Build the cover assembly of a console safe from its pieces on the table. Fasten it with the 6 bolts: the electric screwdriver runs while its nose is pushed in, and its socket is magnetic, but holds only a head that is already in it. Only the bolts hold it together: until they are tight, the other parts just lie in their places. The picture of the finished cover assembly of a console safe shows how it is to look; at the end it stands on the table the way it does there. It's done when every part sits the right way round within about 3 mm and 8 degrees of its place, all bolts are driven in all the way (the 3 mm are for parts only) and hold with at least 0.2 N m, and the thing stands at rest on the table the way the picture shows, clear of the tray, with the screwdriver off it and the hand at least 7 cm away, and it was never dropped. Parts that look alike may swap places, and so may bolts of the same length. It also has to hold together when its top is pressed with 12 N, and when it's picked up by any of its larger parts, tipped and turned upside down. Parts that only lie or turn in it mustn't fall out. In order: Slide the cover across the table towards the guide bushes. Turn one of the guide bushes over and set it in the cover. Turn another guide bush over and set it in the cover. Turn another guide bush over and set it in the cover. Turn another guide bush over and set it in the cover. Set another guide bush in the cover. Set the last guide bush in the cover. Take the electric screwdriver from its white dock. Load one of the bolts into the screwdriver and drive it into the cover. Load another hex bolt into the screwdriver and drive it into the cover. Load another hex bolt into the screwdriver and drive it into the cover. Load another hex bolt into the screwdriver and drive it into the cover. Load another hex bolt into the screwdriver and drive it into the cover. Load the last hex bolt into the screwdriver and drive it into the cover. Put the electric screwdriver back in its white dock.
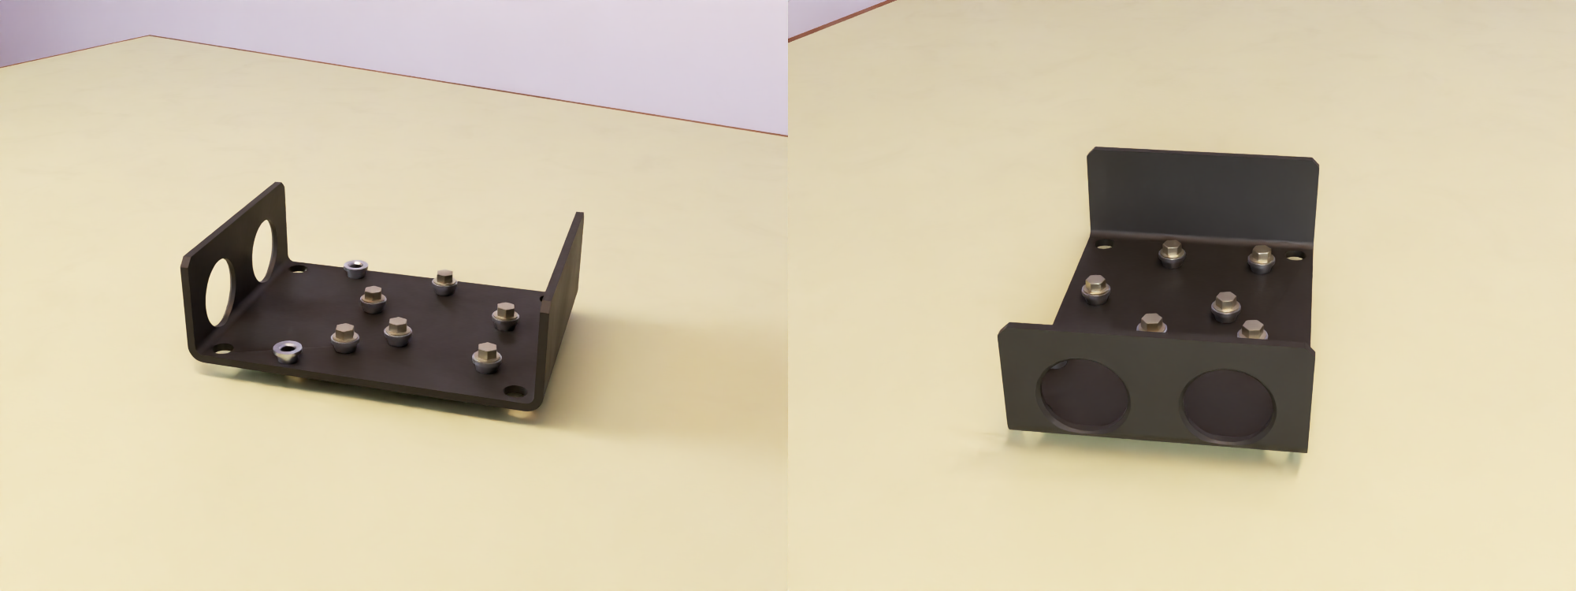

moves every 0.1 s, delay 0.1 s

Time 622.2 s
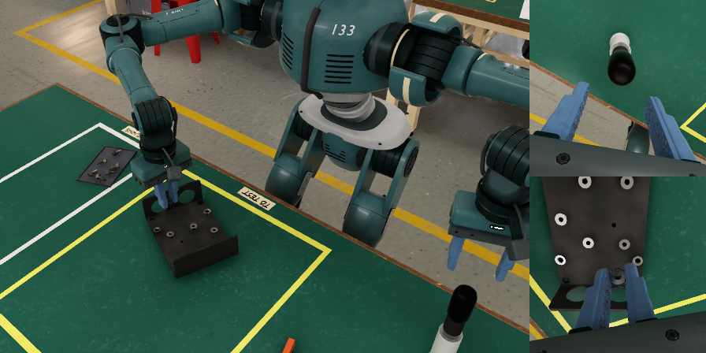C540 R452691446502600501422502438015e422627517 L576653377496600495405498530058e634615422

R509518491
R504523496
R502526499
R501525500
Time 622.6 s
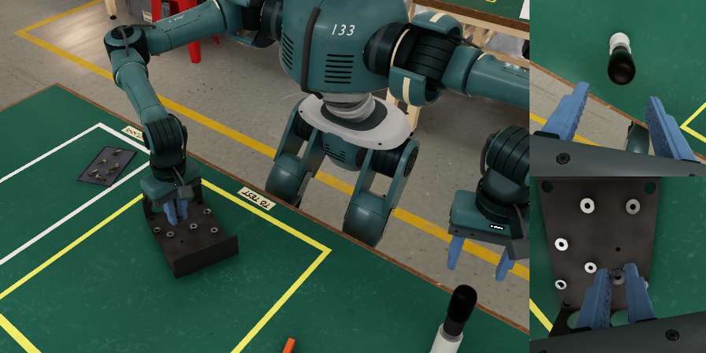C540 R455701444502600501422502438015e424632514 L576653378496600495405498530058e634615422

R499522500
R498517499
R499512500
R500506500
